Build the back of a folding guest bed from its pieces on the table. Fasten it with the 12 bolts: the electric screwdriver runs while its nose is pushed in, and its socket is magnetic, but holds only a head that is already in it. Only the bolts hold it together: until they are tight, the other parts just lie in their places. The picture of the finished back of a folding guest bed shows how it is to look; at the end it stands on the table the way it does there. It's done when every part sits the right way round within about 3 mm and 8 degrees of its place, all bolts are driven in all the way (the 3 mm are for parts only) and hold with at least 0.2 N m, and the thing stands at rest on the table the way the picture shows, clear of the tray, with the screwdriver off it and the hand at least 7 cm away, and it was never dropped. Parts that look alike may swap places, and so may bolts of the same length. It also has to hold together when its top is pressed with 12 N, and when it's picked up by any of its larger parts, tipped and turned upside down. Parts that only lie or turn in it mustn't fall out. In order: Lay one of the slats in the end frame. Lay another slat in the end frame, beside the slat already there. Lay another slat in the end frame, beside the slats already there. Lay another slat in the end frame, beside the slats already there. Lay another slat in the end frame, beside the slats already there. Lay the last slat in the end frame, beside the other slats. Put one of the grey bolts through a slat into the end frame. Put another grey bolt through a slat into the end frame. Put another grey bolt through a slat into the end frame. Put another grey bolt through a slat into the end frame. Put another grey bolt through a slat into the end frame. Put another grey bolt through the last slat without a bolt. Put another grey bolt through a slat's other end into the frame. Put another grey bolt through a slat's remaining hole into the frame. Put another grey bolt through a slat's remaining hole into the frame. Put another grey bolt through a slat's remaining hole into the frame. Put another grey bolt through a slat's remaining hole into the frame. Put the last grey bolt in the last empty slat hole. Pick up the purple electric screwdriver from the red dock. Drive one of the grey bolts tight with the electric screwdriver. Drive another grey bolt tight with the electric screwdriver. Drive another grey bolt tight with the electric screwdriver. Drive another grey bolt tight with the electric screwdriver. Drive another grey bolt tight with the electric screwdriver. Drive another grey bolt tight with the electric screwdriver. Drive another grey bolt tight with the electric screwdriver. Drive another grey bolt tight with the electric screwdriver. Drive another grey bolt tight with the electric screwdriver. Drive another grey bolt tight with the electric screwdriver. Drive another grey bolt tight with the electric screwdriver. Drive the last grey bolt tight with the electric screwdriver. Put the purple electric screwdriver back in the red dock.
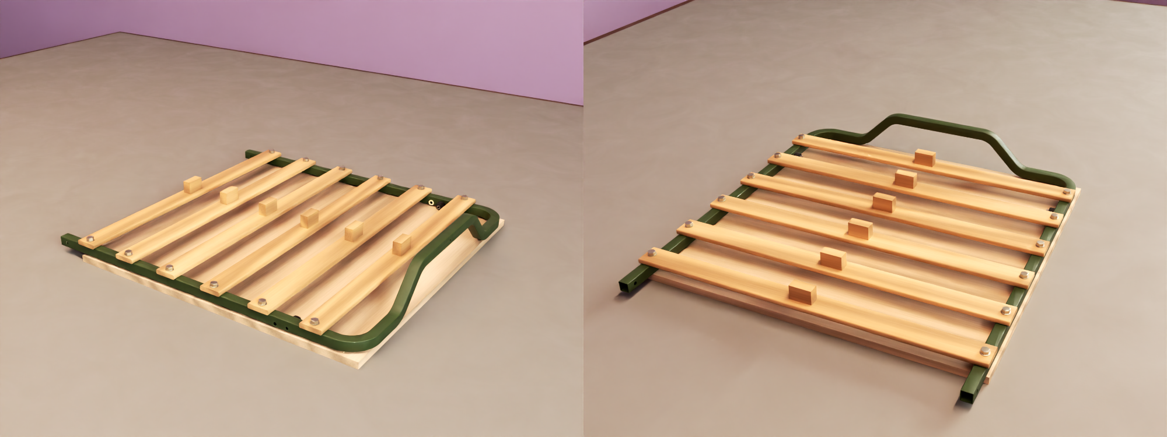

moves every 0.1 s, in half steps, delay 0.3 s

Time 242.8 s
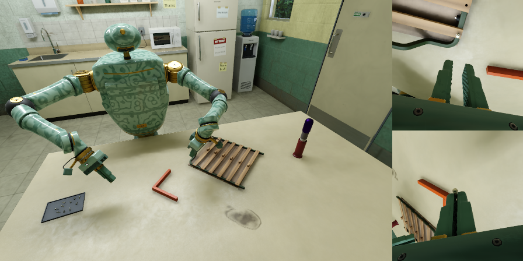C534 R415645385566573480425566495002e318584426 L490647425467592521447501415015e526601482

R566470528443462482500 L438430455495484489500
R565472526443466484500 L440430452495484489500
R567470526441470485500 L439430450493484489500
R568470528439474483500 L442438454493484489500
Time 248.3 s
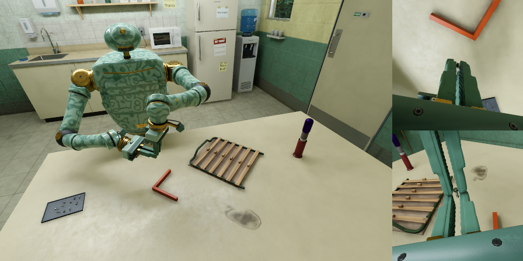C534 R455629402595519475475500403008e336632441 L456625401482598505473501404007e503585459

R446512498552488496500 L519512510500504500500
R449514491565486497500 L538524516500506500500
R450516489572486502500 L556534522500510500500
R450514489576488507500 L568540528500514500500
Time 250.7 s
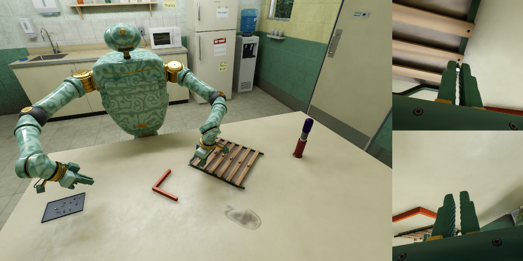C534 R384651384535586537438492578008e326591423 L504662420485598511444501417007e526607486

R442518470489564540500
R442516470483566535500
R443514474480566531500
R450518479479560523500
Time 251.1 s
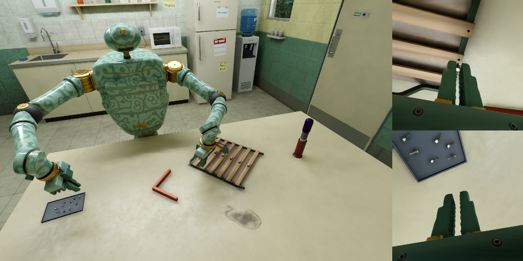C534 R371655379516596523485479597008e322588425 L504662420485598511445501417007e526607486

R461522482479552517500
R475530487486534509500
R486538493495516503500
R493532495498506500500
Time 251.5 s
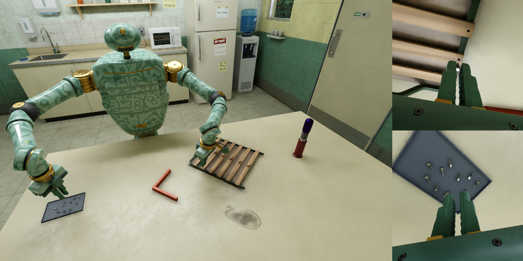C534 R359659373502600504535495594008e315589428 L504662420485598511445501417007e526607486

R500520498
R500508500
hold
hold
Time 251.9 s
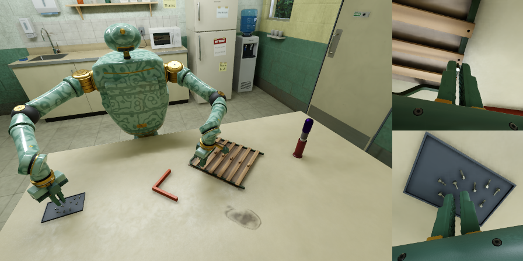C534 R356666371499600500546500589008e315593428 L504662420485598511445501417007e526607486

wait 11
L500502500
L500510500
L500510500
L502506500
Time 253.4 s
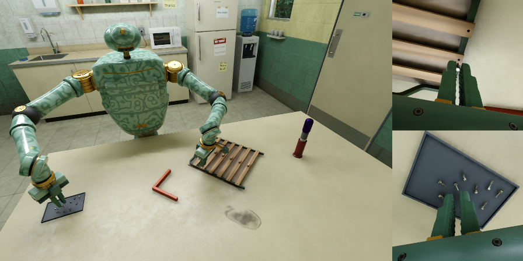C534 R356667371499600500546501589008e315593428 L504662420485598511445501417007e526607486

hold
hold
hold
hold
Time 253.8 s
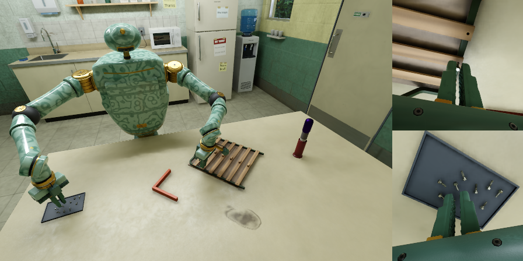C534 R356667371499600500546501589008e315593428 L504664420485598512444501417007e525608485

hold
hold
L498500500
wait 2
L500500502
hold
L500500502
L498500502
L498500500
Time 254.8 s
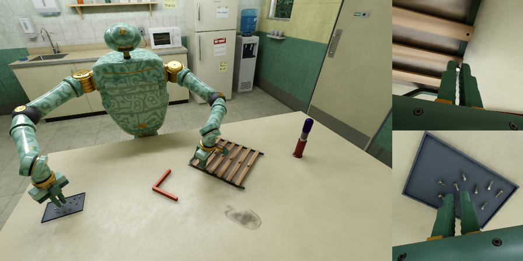C534 R356667371499600500546501589008e315593428 L504665420485598511445501417007e525608485

hold
L500502498
hold
L500500502
hold
L498498502
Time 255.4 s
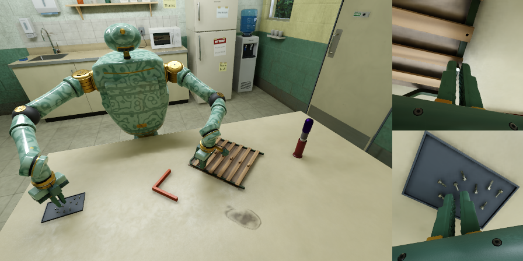C534 R356667371499600500546501589008e315593428 L504665420485598512445501417007e525608485

L496500501
hold
L500500500
L502500500
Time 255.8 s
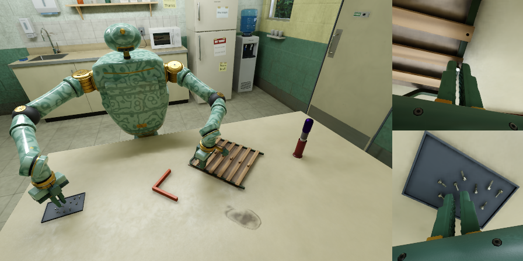C534 R356667371499600500546501589008e315593428 L503665420485598511444501417007e525608485

L502500502
hold
L500500502
hold
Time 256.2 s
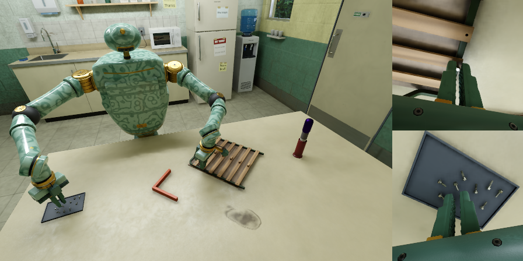C534 R356667371499600500546501589008e315593428 L504666420485598511445501417007e525608485

L498500502
hold
L498502502
hold
L498498500
